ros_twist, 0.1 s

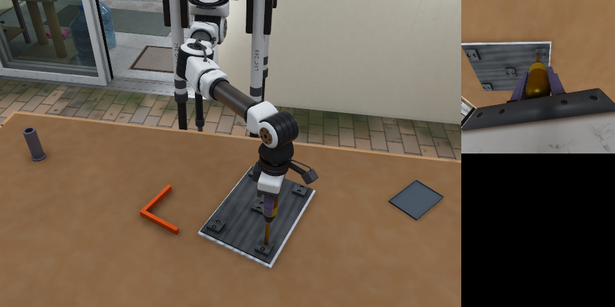R 863 281 939, 0 0 -100, 99 -13 0, 35. Base. Camera 1552 299 1671, -75 -13 -64, -17 98 1

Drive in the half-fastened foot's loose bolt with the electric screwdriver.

twist: {linear: {x: 0.007, y: -0.005, z: 0.023}, angular: {x: 0.00, y: 0.00, z: 0.00}}
gripper: {position: 0.001}
cmd_vel: {linear: {x: 0.000, y: 0.000}, angular: {z: 0.00}}
